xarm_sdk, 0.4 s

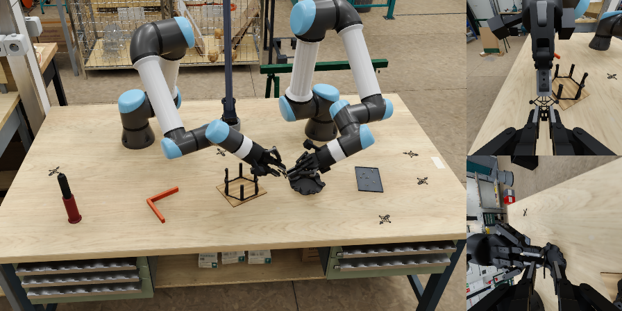R 520 143 171, -1 77 -64, 0 -64 -77, 25. L 520 204 154, 0 -85 -53, -100 1 -1, 13. Camera 1720 -78 1168, -79 4 -61, 6 100 -1
right.set_servo_cartesian([519.8, 143.5, 171.5, -129.8, 0.6, 0.2])
right.set_gripper_position(253)
left.set_servo_cartesian([520.3, 203.9, 154.0, -178.8, -57.9, -91.5])
left.set_gripper_position(129)

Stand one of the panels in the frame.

right.set_servo_cartesian([519.9, 145.5, 170.4, -129.7, 0.5, 0.2])
right.set_gripper_position(0)
left.set_servo_cartesian([520.2, 204.0, 154.1, -178.8, -57.9, -91.5])
left.set_gripper_position(101)
